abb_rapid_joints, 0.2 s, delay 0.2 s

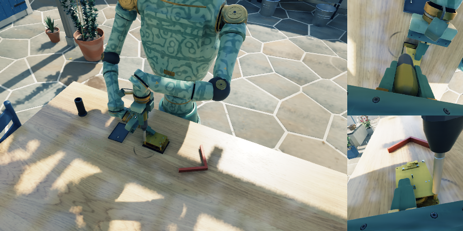R joints 24 20 -51 74 116 -56 105, 387 24 58, 1 92 -40, 100 -1 0, 0. L joints 66 12 -75 90 103 -120 23, 436 12 195, 0 -1 -100, -100 0 0, 31. Torso joints 400. Base. Camera 1056 404 983, -64 -26 -72, -41 91 3
T_ROB_R: MoveAbsJ [24.4,19.9,-51.1,74.3,116.1,-55.7,104.6], vmax, fine, tool0;
T_ROB_R: g_MoveTo 0.0;
T_ROB_L: MoveAbsJ [66.2,12.3,-75.5,90.3,103.0,-119.6,23.3], vmax, fine, tool0;
T_ROB_L: g_MoveTo 30.7;
Set_torso [400.1];
Set_base [0.0,0.0,0.0];

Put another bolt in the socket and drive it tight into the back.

T_ROB_R: MoveAbsJ [24.5,19.9,-51.2,74.2,115.9,-55.7,104.7], vmax, fine, tool0;
T_ROB_L: MoveAbsJ [66.1,12.5,-75.4,90.7,103.0,-119.4,23.2], vmax, fine, tool0;
T_ROB_L: g_MoveTo 0.0;
Set_base [0.0,0.2,0.0];
